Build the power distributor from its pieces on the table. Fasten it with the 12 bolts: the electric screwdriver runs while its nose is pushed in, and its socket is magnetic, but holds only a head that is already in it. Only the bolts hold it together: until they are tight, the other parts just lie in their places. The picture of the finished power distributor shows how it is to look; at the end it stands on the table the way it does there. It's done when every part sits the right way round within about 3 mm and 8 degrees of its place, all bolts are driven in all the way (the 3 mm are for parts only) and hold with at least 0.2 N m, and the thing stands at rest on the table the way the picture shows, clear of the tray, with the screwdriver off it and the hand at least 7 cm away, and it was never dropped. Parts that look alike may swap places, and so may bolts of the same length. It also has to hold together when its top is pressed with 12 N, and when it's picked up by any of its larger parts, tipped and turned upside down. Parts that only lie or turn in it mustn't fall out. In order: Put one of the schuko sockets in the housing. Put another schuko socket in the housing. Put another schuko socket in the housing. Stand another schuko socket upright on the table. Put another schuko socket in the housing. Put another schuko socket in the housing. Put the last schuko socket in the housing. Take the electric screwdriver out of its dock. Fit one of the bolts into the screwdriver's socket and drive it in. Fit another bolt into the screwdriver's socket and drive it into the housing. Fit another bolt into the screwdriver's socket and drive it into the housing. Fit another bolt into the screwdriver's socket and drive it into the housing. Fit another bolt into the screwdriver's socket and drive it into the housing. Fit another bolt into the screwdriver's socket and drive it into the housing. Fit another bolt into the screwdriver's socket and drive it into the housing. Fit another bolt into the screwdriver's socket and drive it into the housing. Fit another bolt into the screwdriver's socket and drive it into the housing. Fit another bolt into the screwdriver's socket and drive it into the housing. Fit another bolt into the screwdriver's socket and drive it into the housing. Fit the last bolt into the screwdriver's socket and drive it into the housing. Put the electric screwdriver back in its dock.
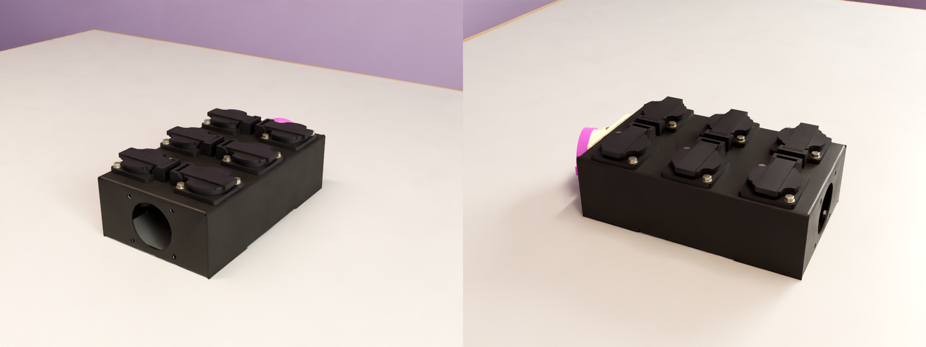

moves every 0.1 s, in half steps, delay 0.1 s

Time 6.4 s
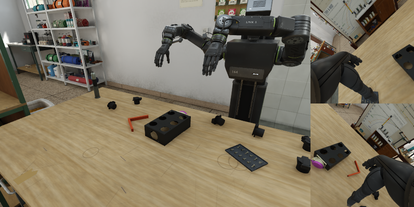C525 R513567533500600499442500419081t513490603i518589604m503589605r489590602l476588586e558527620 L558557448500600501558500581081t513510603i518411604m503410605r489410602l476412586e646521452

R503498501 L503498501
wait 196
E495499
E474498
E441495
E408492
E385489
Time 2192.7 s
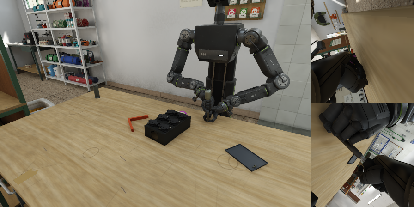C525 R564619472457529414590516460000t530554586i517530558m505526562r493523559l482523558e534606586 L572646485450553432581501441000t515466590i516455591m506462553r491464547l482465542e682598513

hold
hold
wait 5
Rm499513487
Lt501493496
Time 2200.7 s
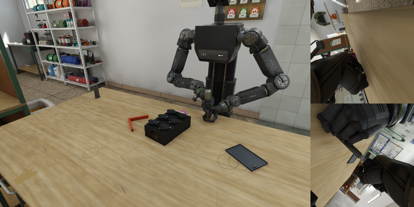C525 R564619472457528414590516460000t529554586i516530558m505526562r493523559l482523558e534607587 L572646485450554432581501441002t514471590i515450591m506464557r491465549l482466545e682598513

R501484502i501507488e504502499 Lm500500502r500500502l500500501
R500478500 Lm500500502r500500502l500500501
R497472500 L501494502m500500502
R492464493 L503480508
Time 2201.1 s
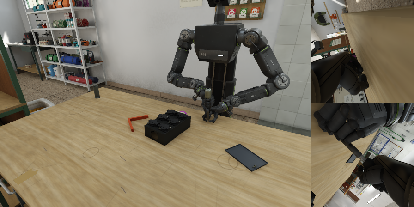C525 R564616472457528414590516460000t530554586i517530558m505526562r493523559l483523558e534607586 L572646485450554432581501441003t514472590i515449591m506464561r491466553l482467547e682598513

R484456489 L507466510500498500500t500501500i500499500r500500501l500500501
R474448489498504501500 L512458503503490498500r500500501l500500501
R460446493497510502500 L515460484509480496500l500500501
R438444501496522505500 L519472448518462491500r500501501l501500502
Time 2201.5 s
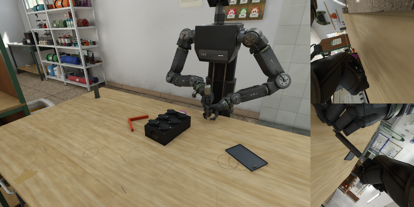C525 R561609470456527414590516459000t530554586i517530558m505526562r493523559l483523558e531605583 L574641486453555431583501444004t514473590i515448591m506464562r491466555l482467549e684597514

R418448511493530508500l498511479 L522484416526444488500t501501500i500499500
R403450517493536510500 L526490394533432488500
R394452522493538510500 L527494385536426491500t500501500
R393452520493540510500 L525494382536424495500
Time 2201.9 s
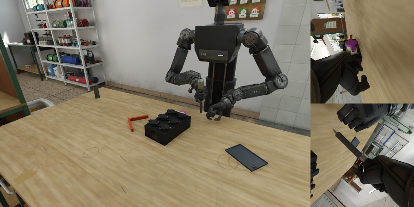C525 R547601471442522422581518444000t530554586i517530558m505526562r493523559l482523558e531605585 L578639471478568430596502472006t515474590i515447591m506464562r491466555l482467550e679601518

R399454518493538510500 L523494381539424499500
R418462516494532509500 L525492379540424503500
R441472514498524507500i500507488 L527492378539426506500e404524479
R467484509499516506500 L529494379537426510500
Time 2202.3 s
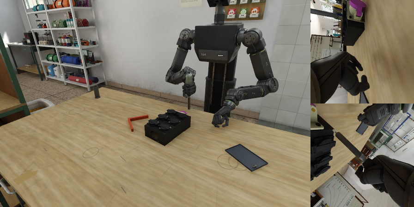C525 R530593474426516434568520429000t530554586i517530558m505526562r493523559l482523558e530605586 L584638451506583444599503515006t514474590i515447591m506464562r491466555l482467550e665606516

R486490505500508503500 L531494377537426513500
L532494379533424518500
Rl499512479 L532494379531424522500
R500498503 L532496382528426524500
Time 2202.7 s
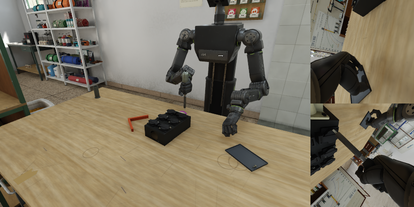C525 R527592475423514438564521426000t529554586i517530558m505526562r493523559l482523558e531606586 L589638431518593469583503556006t514474590i515447591m506464562r491466555l482467550e650607509

L533496381527426527500
L532494379524426529500
L534494378521426532500
L533492381517426532500
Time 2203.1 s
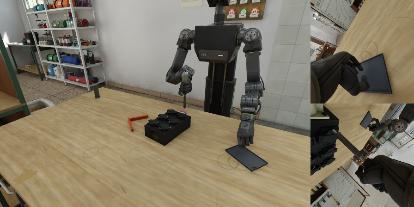C525 R527592475423514438564521426000t529554586i517530558m505526562r493523559l482523558e531606586 L595638411511599492552501586006t514474590i515447591m506464562r491466555l482467550e638601497

L532494389513430530500
L524502418508446524500
L515510449505466516500
Rl499512478 L508512477500482507500
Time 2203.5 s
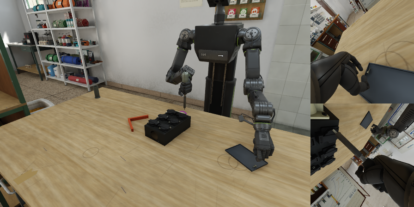C525 R527592475423514438564521426000t529554586i517530558m505526562r493523559l482523558e531606586 L599639393494600502515499599006t514474590i515447591m506464562r491466555l482467550e631592486

L504508492
hold
L500502503498500501500
hold
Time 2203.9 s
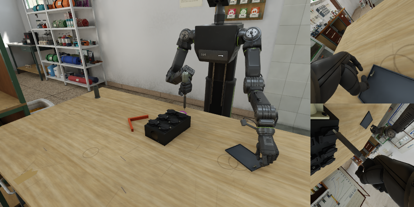C525 R527592475423514438564521426000t529554586i517530558m505526562r493523559l482523558e531606586 L599640392493600502512499599006t514474590i515447591m506464562r491466555l482467550e630591485

hold
hold
hold
hold
hold
hold
Rl499512479
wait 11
Rl499511479
hold
hold
hold
hold
hold
hold
Ri501507488
hold
Rm499513488
hold
hold
hold
hold
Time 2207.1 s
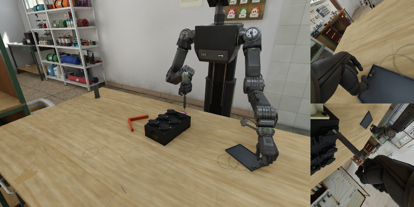C525 R527592475423514438564521426000t530554586i517530558m504526562r493523559l482523558e531606586 L599641392492600501512499599006t514474590i515447591m506464562r491466555l482467550e630591485

hold
hold
hold
hold
Rm500513487
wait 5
Rl498511479
hold
hold
Ri500507488
hold
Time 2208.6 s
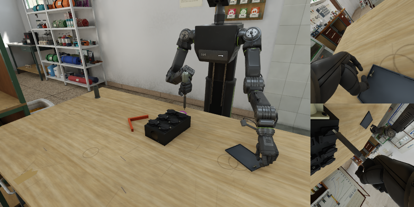C525 R527592475423514438564521426000t529554586i517530558m505526562r493523559l482523558e531606586 L599641392492600501512499599006t514474590i515447591m506464562r491466555l482467550e630591485

hold
Rl499512479
hold
hold
Rl499512479
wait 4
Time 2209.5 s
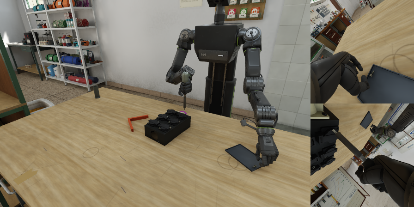C525 R527592475423514438564521426000t529554586i517530558m505526562r493523559l482523558e531606586 L599641392492600501512499599006t514474590i515447591m506464562r491466555l482467550e630591485

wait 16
R494498492499500506500
R486498478499502516500
R478498464499504526500
R476500458500504530500
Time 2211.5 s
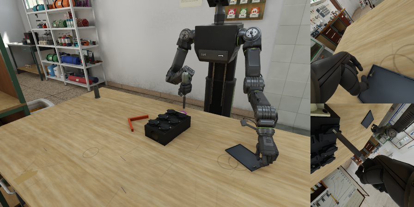C525 R526592473422509438562524425000t529554586i517530558m505526562r493523559l482523558e531605584 L599641392492600501512499599006t514474590i515447591m506464562r491466555l482467550e630591485

R482508466499502526500
R488520481
R496522495500500507500
R498516501
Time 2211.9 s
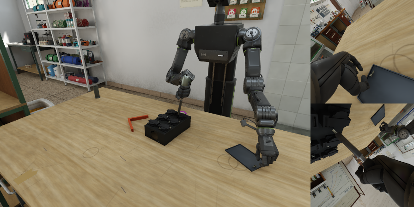C525 R523594467420498440557531424000t529554586i517530558m505526562r493523559l482523558e531605581 L599641392492600501512499599006t514474590i515447591m506464562r491466555l482467550e631591486

hold
R500502503
Ri501506487l499512479
hold
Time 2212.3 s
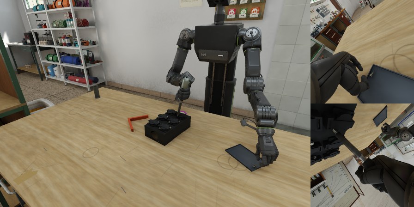C525 R523596467420498440557532424000t529554586i517530558m505526562r493523559l482523558e532605581 L599641392492600501512499599006t514474590i515447591m506464562r491466555l482467550e630591485

hold
hold
hold
hold
hold
hold
Ri500507488
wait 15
Rl499511479
hold
hold
hold
hold
hold
hold
hold
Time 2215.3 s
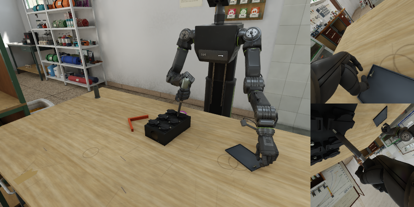C525 R523596467420498440557532424000t530554586i517530558m505526562r493523559l482523558e532605581 L599641392492600501512499599006t514474590i515447591m506464562r491466555l482467550e631591485

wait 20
Ri501507489
hold
hold
hold
hold
hold
hold
hold
hold
hold
hold
Rm499514488
hold
hold
Ri500507488
hold
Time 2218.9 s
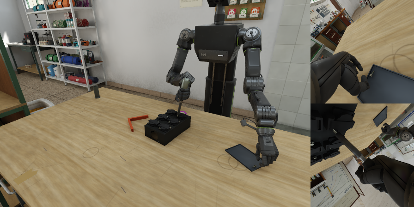C525 R523596467420498440557532424000t530554586i517530558m505526562r493523559l482523558e532605581 L599641392492600501512499599006t514474590i515447591m506464562r491466555l482467550e631591485

hold
hold
Rm500513487
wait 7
Rl498511479
hold
hold
hold
hold
Rl499512479
hold
hold
hold
hold
Rl499512479
hold
hold
hold
hold
R500498503
R500500503
R500502503
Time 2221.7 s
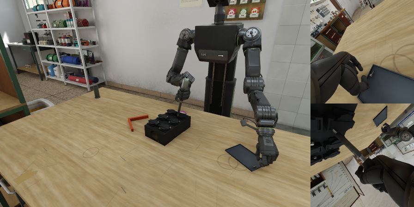C525 R523596467420498440557532424000t530554586i517530558m505526562r493523559l482523558e532605581 L599641392492600501512499599006t514474590i515447591m506464562r491466555l482467550e631591485

hold
R501502502i501507488
hold
R504500502
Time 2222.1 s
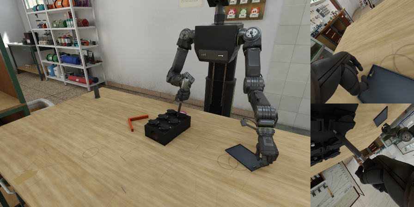C525 R523596467420498440557532424000t530554586i517530558m505526562r493523559l482523558e532605581 L599641392492600501512499599006t514474590i515447591m506464562r491466555l482467550e631591485

R505500504
hold
R504500502
R502500503500500497500
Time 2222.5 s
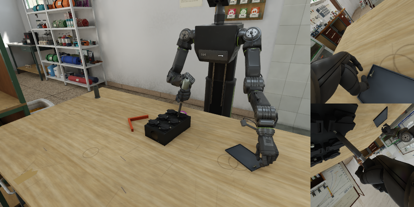C525 R523597467420498440557532424000t530554586i517530558m505526562r493523559l482523558e533605582 L599641392492600501512499599006t514474590i515447591m506464562r491466555l482467550e631591485

R497502502500500493500
R490504503500500487500
R481506502501500482500
R478506501502498479500
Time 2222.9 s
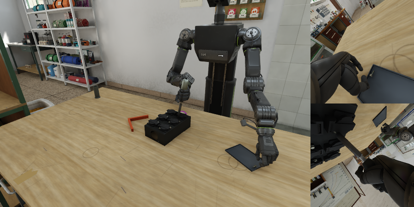C525 R521598467420503440559529424000t530554586i517530558m505526562r493523559l482523558e532605582 L599641392492600501512499599006t514474590i515447591m506464562r491466555l482467550e630591485

R476504501500498477500i500507488
R477502502502498479500
R481502502501498482500
R487500502500498487500
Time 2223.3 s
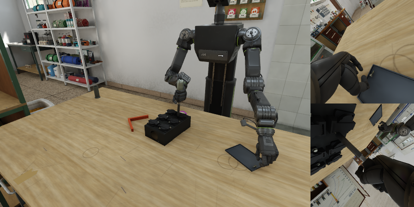C525 R518599467422512439562523425000t530554586i517530558m505526562r493523559l482523558e528603582 L599641392492600501512499599006t514474590i515447591m506464562r491466555l482467550e631591485

hold
R497498502499500496500
hold
R500498503
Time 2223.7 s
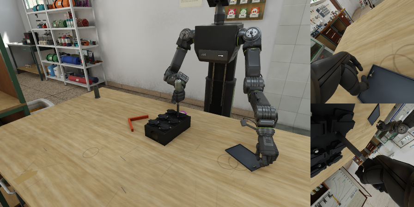C525 R517599467423514438563521425000t530554586i517530558m505526562r493523559l482523558e527603582 L599641392492600501512499599006t514474590i515447591m506464562r491466555l482467550e631591486

hold
hold
hold
Rm500513487e483490498
hold
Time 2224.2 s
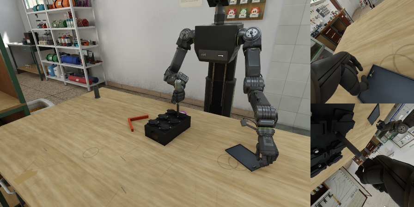C525 R517600467423514438563520425000t530554586i517530558m505526562r493523559l482523558e527603582 L599641392492600501512499599006t514474590i515447591m506464562r491466555l482467550e631591485

hold
hold
hold
hold
hold
hold
Rm499513487
hold
hold
hold
hold
hold
hold
hold
hold
hold
Rm500513487
hold
hold
hold
Ri501507488
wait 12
R501498502i500507488
R500500500
R500502500
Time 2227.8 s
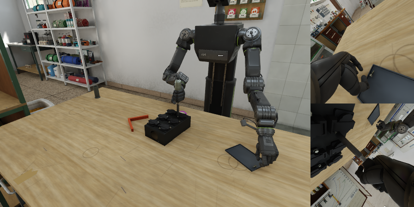C525 R517600467423514438563520425000t530554586i517530558m505526562r493523559l482523558e525602582 L599641392492600501512499599006t514474590i515447591m506464562r491466555l482467550e631591485

R499502498
R500500500
R500498503
R499498506
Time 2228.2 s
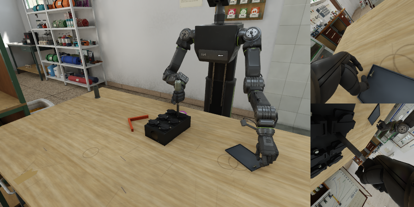C525 R517600466423514438563521425000t530554586i517530558m505526562r493523559l482523558e525602582 L599641392492600501512499599006t514474590i515447591m506464562r491466555l482467550e630591485

R500498507
R500498507500500500500
R500498507
R499500506m499513487
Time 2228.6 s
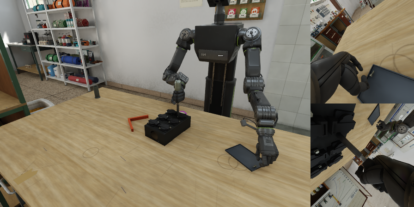C525 R517600467423514438563520425000t530554586i517530558m505526562r493523559l482523558e525602583 L599641392492600501512499599006t514474590i515447591m506464562r491466555l482467550e631591485

R500500503
R500504500
R499508498
R497512500
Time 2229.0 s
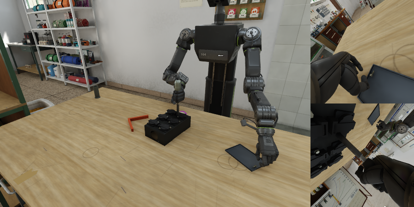C525 R517600467423514438563520425000t530554586i517530558m504526562r493523559l482523558e525602582 L599641392492600501512499599006t514474590i515447591m506464562r491466555l482467550e630591485

hold
R497508502
R497508502
hold
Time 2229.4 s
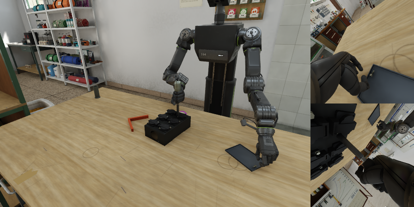C525 R516601466423515438564520425000t530554586i516530558m504526562r493523559l482523558e525602582 L599641392492600501512500599006t514474590i515447591m506464562r491466555l482467550e630591485

R498508501
Rm500513487
R498508501
hold
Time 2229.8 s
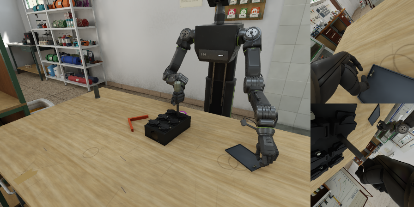C525 R516602466423515438564520425000t530554586i516530558m504526562r493523559l482523558e525602582 L599640392492600501512500599006t514474590i515447591m506464562r491466555l482467550e630591485

hold
R500508503i501507488
hold
R500508503
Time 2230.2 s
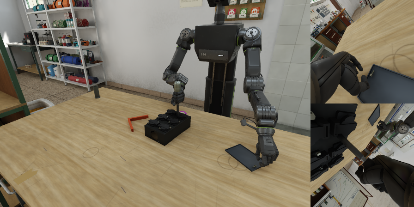C525 R516602466423515438564520426000t530554586i517530558m505526562r493523559l482523558e525602582 L599640392492600501512500599006t514474590i515447591m506464562r491466555l482467550e630591485

hold
R500508503
hold
hold
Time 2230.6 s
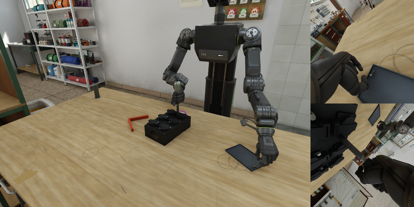C525 R516602466423515438564520426000t530554586i517530558m505526562r493523559l482523558e525602582 L599640392492600501512500599006t514474590i515447591m506464562r491466555l482467550e630591485

hold
R498508501
hold
hold
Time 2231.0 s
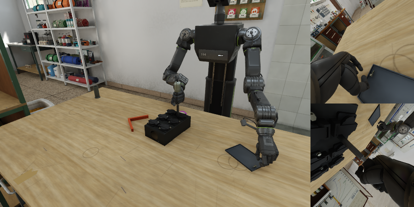C525 R516602466423515438564520426000t530554586i517530558m505526562r493523559l482523558e525602582 L599640392492600501512500599006t514474590i515447591m506464562r491466555l482467550e630591485

R500508503
hold
Rm500514488
hold
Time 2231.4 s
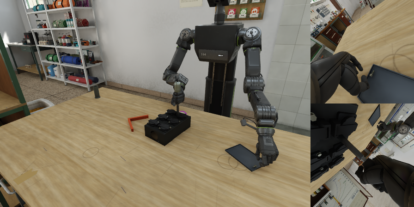C525 R516602466423515438564520426000t530554586i517530558m505526562r493523559l482523558e525602582 L599640392492600501512500599006t514474590i515447591m506464562r491466555l482467550e630591485

hold
hold
hold
hold
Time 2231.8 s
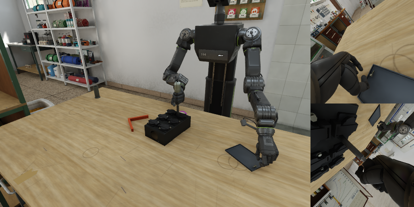C525 R516602466423515438564520426000t530554586i517530558m505526562r493523559l482523558e525602582 L599640392492600501512500599006t514474590i515447591m506464562r491466555l482467550e630591485

Rm500513487
hold
Rr499514486
R500502503i500507488
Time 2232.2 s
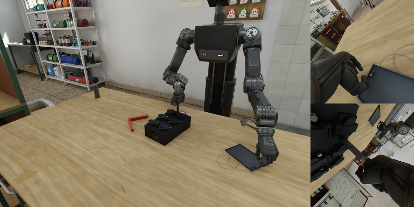C525 R516603466423515438564520426000t530554586i517531558m505526562r493523559l482523558e525602582 L599640392492600501512500599006t514474590i515447591m506464562r491466555l482467550e630591485

R501496504
R501494504
R501494504
R502496503
